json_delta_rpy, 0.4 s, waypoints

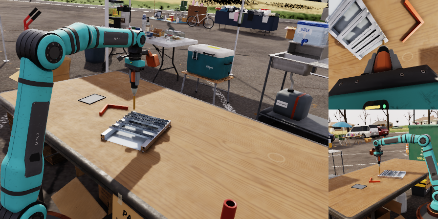R 752 173 209, 0 -1 -100, 4 100 -1, 34. Base. Camera -182 -840 659, 70 59 -40, 67 -74 8

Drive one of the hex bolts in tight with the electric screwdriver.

{"arm": {"position": {"x": -3.3, "y": 1.7, "z": -3.2}, "rotation": {"roll": 0.4, "pitch": 0.9, "yaw": 0.1}, "grip": 0.21}, "base": {"forward": 0.0, "left": -0.2, "turn_left": 0.0}}
